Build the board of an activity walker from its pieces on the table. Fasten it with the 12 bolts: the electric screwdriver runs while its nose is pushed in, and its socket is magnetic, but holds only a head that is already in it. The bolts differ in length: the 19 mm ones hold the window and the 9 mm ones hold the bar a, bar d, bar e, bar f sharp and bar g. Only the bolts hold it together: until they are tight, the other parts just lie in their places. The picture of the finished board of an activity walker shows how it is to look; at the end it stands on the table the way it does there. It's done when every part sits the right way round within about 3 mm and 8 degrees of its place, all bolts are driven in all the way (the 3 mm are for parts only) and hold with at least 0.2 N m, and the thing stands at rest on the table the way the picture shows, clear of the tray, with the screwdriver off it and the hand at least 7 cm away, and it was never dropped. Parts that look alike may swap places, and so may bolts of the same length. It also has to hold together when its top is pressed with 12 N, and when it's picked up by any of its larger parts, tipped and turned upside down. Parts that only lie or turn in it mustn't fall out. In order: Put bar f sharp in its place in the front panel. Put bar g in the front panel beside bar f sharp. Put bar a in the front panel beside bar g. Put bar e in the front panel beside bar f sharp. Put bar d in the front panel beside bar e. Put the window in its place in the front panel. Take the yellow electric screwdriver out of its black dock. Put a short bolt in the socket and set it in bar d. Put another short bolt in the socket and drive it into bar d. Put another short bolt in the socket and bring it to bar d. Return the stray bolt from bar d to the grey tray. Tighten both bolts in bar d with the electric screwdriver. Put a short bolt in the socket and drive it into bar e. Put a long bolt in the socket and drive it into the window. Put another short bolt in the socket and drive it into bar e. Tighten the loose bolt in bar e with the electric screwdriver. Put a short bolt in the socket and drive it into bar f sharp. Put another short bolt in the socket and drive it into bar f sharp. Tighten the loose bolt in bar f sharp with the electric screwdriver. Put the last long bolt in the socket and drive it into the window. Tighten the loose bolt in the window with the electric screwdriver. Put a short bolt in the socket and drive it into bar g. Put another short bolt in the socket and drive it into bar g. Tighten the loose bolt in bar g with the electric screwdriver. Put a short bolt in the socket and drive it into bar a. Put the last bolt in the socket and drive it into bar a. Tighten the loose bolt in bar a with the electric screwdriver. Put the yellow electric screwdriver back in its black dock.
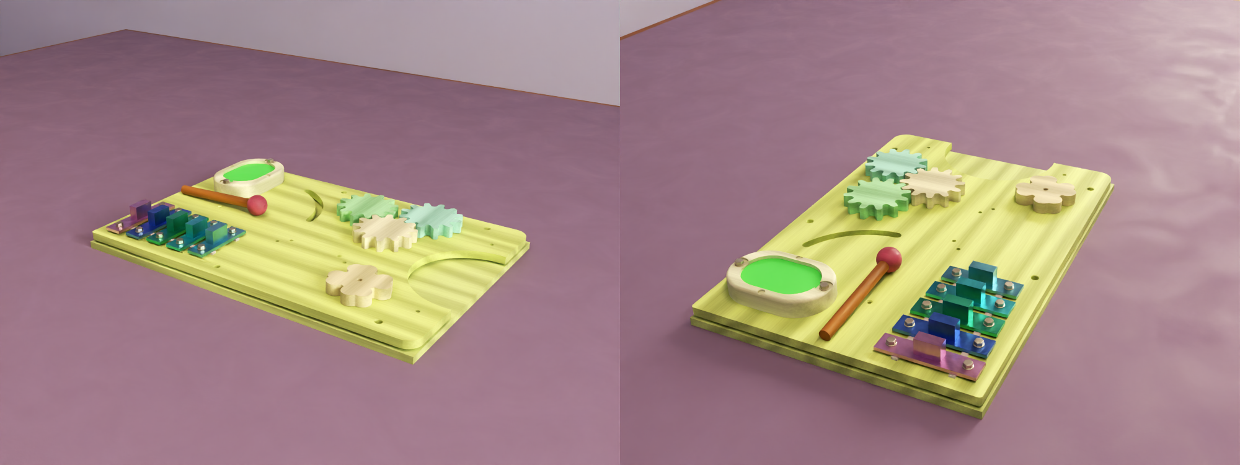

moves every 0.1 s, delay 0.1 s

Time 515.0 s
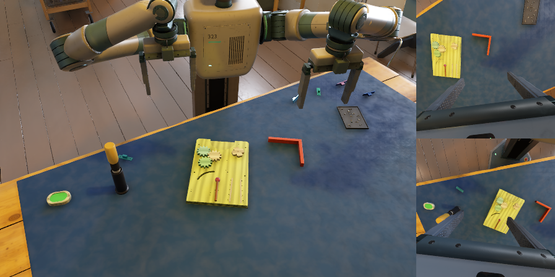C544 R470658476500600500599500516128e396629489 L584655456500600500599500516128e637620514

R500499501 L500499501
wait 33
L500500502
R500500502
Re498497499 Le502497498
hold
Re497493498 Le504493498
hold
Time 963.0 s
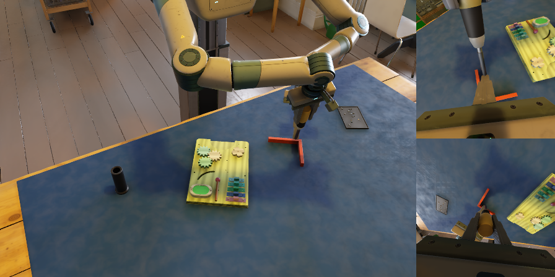C544 R577684471508594534405517475034e487625459 L581721486489581443402501521000e647658587

hold
hold
L499498501500500500514
L499499500500500500509
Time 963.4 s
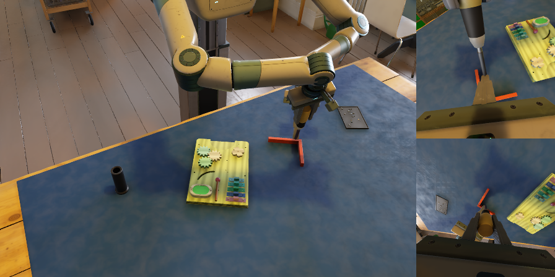C544 R577684471508594534405517475034e487625459 L581721486489581443402501521000e647658587

hold
L500498503
L502495509
R497496499 L511494518502500499500
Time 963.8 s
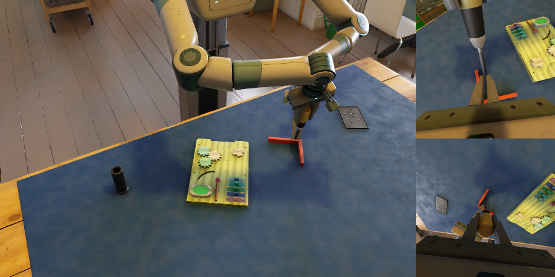C544 R577684471508594534405517475034e488625459 L581721486488581443402501521008e647658587

R495493496 L523495528506500499500
R487492490498500500500 L538499535510499498500
R478494482495500501500 L549503539514499498500
R467498475493500501500 L556506540516499497500
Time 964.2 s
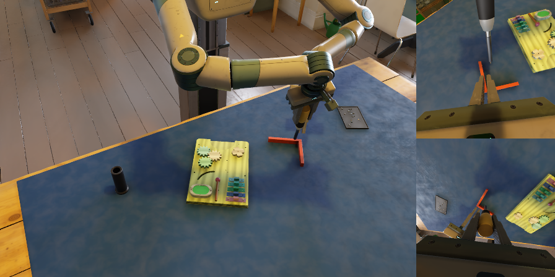C544 R575682469508594533405517475034e487624459 L589720495490585448402501521008e652654591

R458501469492500502500 L560508540518499497500
R453504466491500502500 L562509540518499497500e522468519
R451505464491500502500 L563509541518499497500
R451506465490500502500 L563508541518499497500
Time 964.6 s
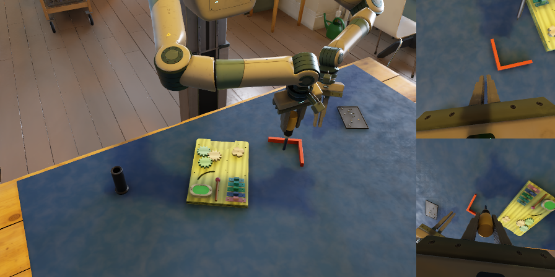C544 R563683459506597524404513473034e476622456 L609723507493594465402500520008e660643598

R451506465490500502500 L563508541518499497500
R450506465490500503500 L563509541518498497500
R449507465490500503500 L563510541518498496500
R449507465491500503500 L563510540518499496500
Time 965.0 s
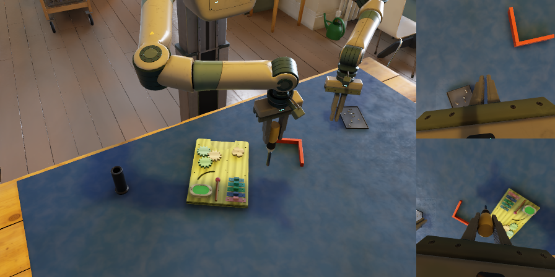C544 R547686448504599513404507472034e463620454 L630726520497599484402500518008e665634604

R451508466491500502500 L562509540518499496500
R457511470492500502500 L554512536516499497500
R466515476493500502500 L543518530513499497500e502493493
R477517484495500501500 L528521521e502493487
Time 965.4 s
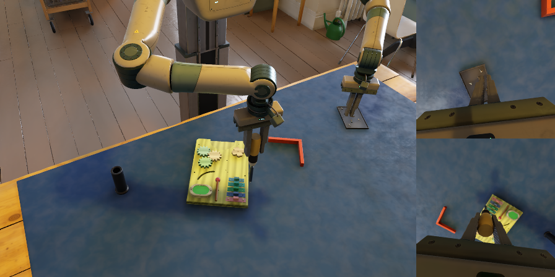C544 R532689437501600503404502472034e450619455 L649730532500600503401500517008e667629607

R487517491 L516521512505500498500
R493513496 L507515505
R497508499 Le499500492
L500503501
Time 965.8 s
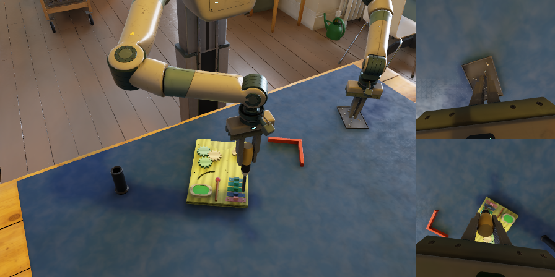C544 R528695434501600500404501472034e446621456 L655737536502600509401500517008e668628604

hold
hold
hold
hold
hold
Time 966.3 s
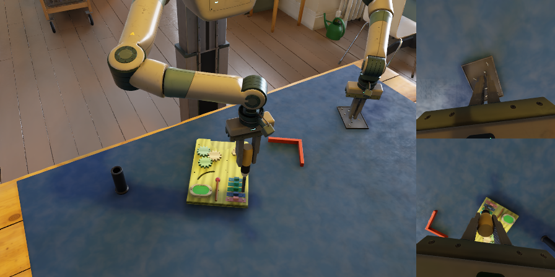C544 R528696434501600500404501472034e446622456 L655737536502600509401501517008e668628603

hold
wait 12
L499500500499498500500
R499499501 L498502500499495500500
L498504500499494500500
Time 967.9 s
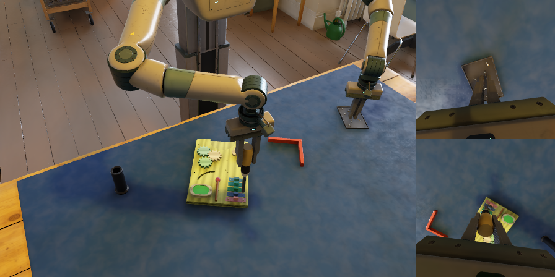C544 R528696434501600500404501472034e446622456 L655738536502600509401501516008e668628603

R499500501 L498505500
L499505500
R499500501 L499504500
R499500500 L499503501
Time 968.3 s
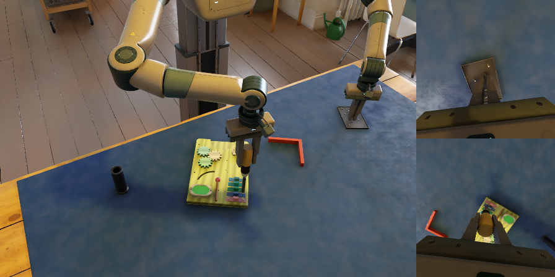C544 R528696434501600500404501472034e446622456 L654740536501600508401501511008e667629603

L499502501
L499501501
R500499501 L499501501
L499501501
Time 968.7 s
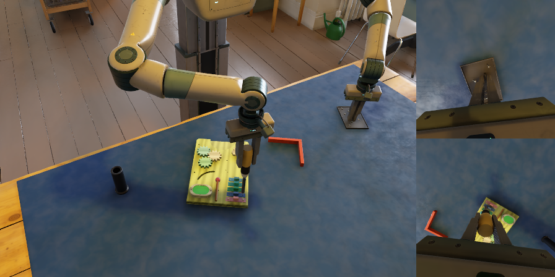C544 R528697433501600500404501472034e446622456 L654741536501600508401501511008e667629603

L500501501
L500501501
L500499501
hold
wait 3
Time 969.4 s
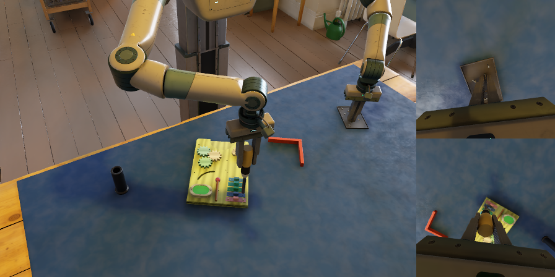C544 R528697433501600500404501472034e446622456 L654741536501600508401500511008e667630603

hold
L499499501500500500503
L499499501500500500503
L499499501500500500495
hold
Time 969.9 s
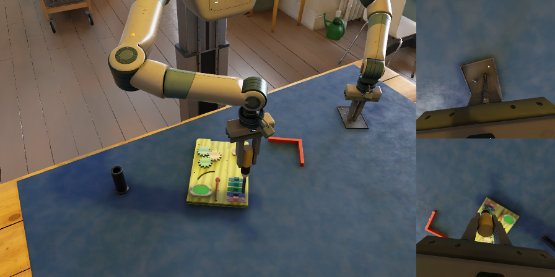C544 R528697433501600500404501472034e446622456 L654741536501600508401500511011e667629603

L499499500500500500495
hold
hold
hold
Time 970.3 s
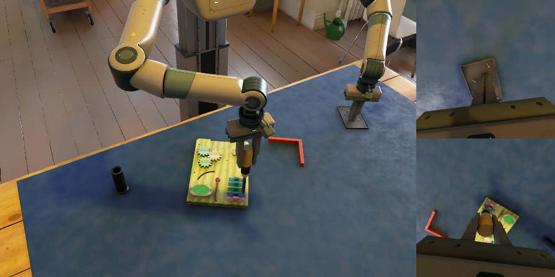C544 R528697433501600500404501472034e446622456 L654741536501600508401500511002e667630603

L500499501
hold
hold
hold
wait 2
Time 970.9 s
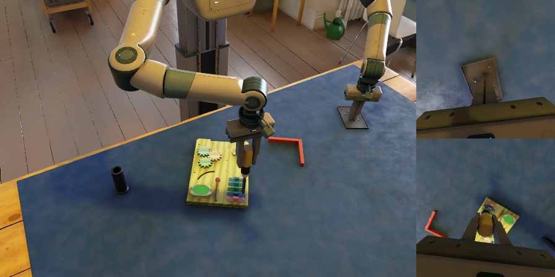C544 R528697433501600500404501472034e446622456 L655741536501600508401500511002e667629603

hold
hold
hold
hold
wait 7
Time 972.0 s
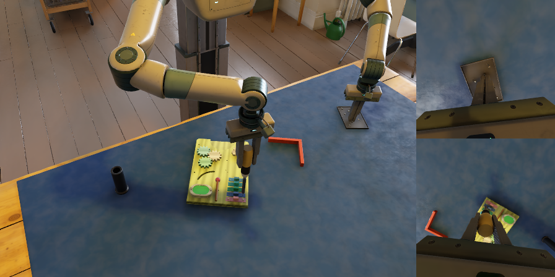C544 R528697433501600500404501472034e446622456 L655741536501600508401500511002e667629603

hold
hold
hold
hold
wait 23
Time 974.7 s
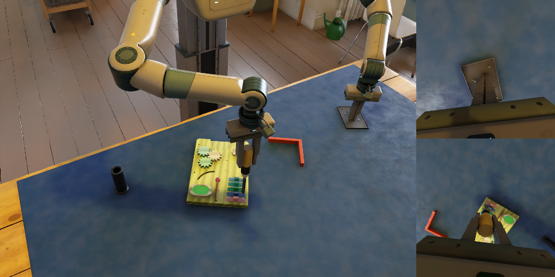C544 R528697433501600500404501472034e446622456 L655741536501600508401500511002e667629603

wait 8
R499499500
R499500499
hold
R500500500
hold
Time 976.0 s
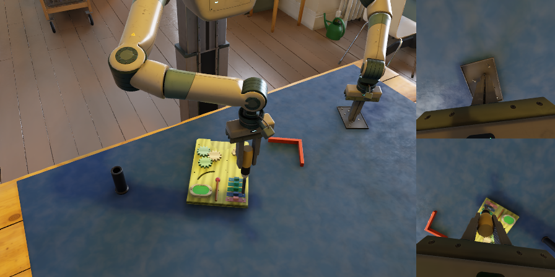C544 R528697433501600500404501472034e446622456 L655741536501600508401500511002e667629603

R499500501
hold
hold
hold
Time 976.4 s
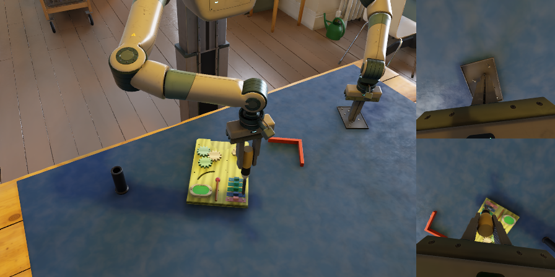C544 R528698433501600500404501472034e446623456 L655741536501600508401500511002e667629603

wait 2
R500498500
hold
R499498501
hold
R498499501
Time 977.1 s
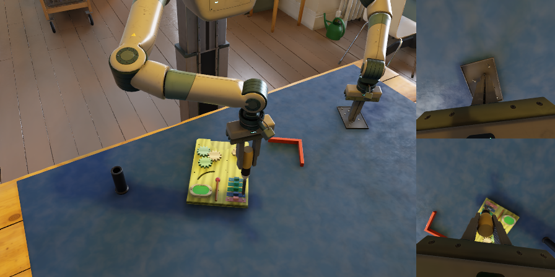C544 R528698433501600500404501472034e446623456 L655741536501600508401500511002e667629603

R499499500
R500499501
hold
R499499502
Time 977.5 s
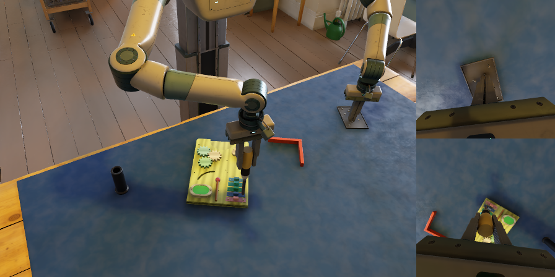C544 R528698433501600500404501472034e446623456 L655741536501600508401500511002e667629603

hold
R499499500
hold
R499499501
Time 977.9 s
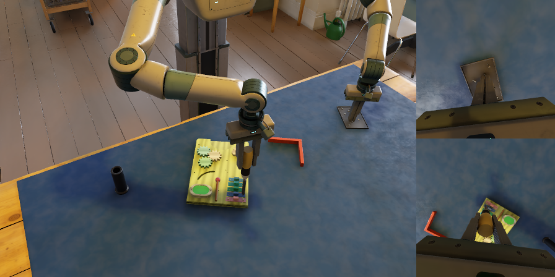C544 R528698433501600500404501472034e446623456 L655741536501600508401500511002e667629603

hold
R498499501
hold
R499499500
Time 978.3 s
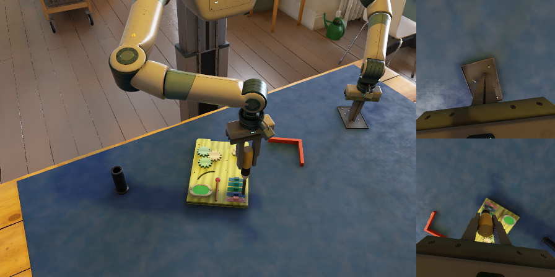C544 R528698433501600500404501472034e446623456 L655741536501600508401500511002e667629603

hold
R500499501
R500500502
R499501502
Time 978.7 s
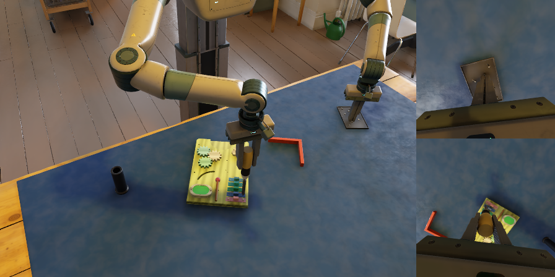C544 R528698433501600500404501472034e446623456 L655741536501600508401500511002e667629603

R499498501
hold
hold
R499498501
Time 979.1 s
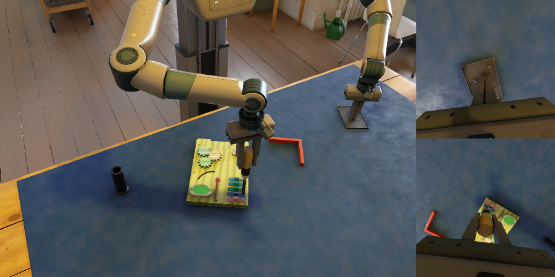C544 R528698433501600500404500472034e446623456 L655741536501600508401500511002e667630603

hold
hold
hold
hold
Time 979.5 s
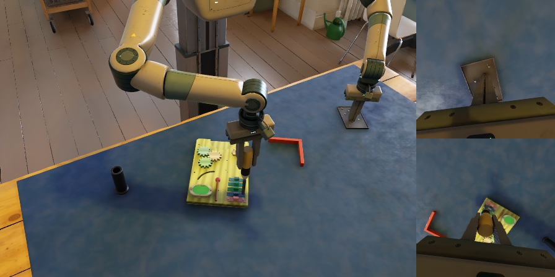C544 R528698433501600500404501472034e446623456 L655741536501600508401500511002e667629603

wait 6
R499497501
hold
R499496501
hold
hold
hold
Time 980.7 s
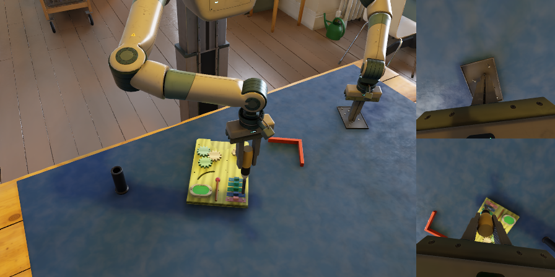C544 R528698433501600500404501472034e446623456 L655741536501600508401500511002e667629603

hold
R499498501
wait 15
R499498500
R499499500
R499500499
R500500501
hold
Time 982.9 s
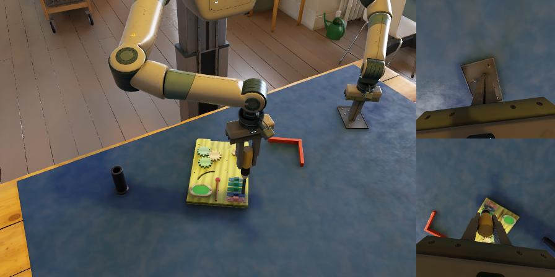C544 R528698433501600500404501472034e446623456 L655741536501600508401500511002e667629603

hold
R498498501
R499498500
hold
hold
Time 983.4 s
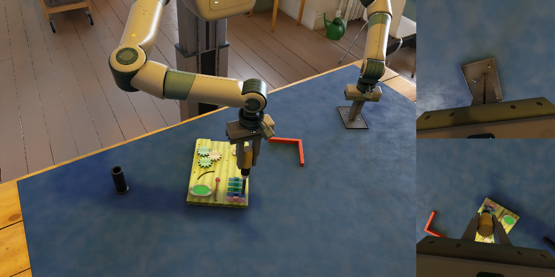C544 R528698433501600500404501472034e446623456 L655741536501600508401500511002e667629603

R499498502
hold
R499499501
hold
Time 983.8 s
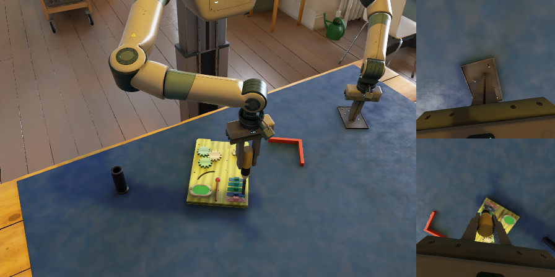C544 R528698433501600500404501472034e446623456 L655741536501600508401500511002e667629603

R500499500
hold
R498498501
R498498501
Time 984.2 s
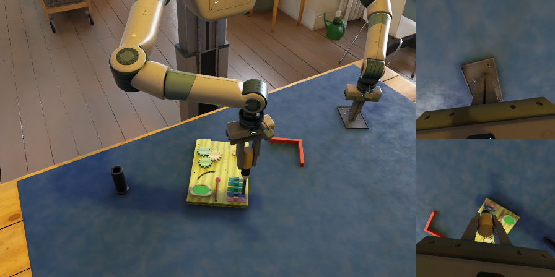C544 R528698433501600500404501472034e446623456 L655741536501600508401500511002e667629603

R499498500
R500498501
R500498502
R499498502
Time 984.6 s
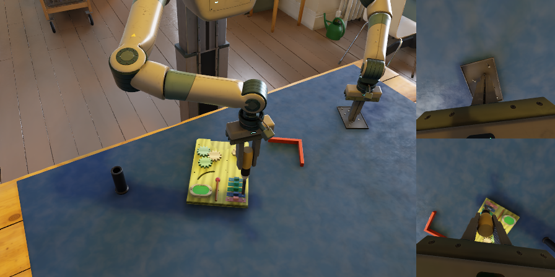C544 R528698433501600500404501472034e446623456 L655741536501600508401500511002e667629603

R498498501
R499499500
hold
hold
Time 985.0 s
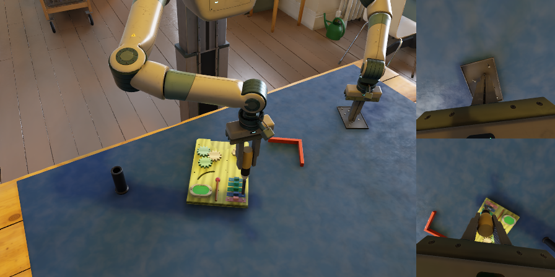C544 R528698433501600500404501472034e446623456 L655741536501600508401500511002e667629603

R500498502
R499498502
R499499502
hold
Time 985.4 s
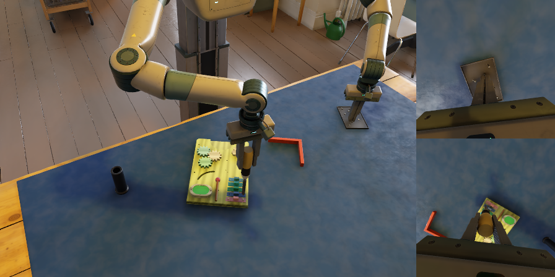C544 R529698433501600500404500472034e446623456 L655741536501600508401500511002e667629603

R499500500
hold
R500499501
R499499501
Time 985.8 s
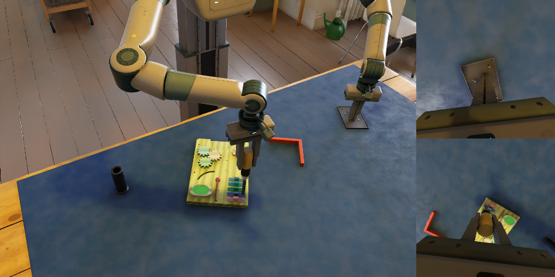C544 R529699433501600500404501472034e446623456 L655741536501600508401500511002e667629603

hold
hold
hold
R499499501
hold
hold
hold
R499500501
hold
R499498501
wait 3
